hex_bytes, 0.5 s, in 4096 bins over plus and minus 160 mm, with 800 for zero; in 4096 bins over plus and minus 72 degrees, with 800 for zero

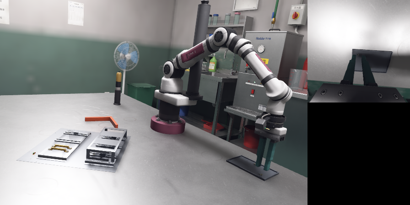R 393 335 711, 0 100 0, -58 0 82, 18. Camera 376, 2 22 98, 100 -10 0

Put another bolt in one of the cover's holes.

8007FF8AB8008007F2C77
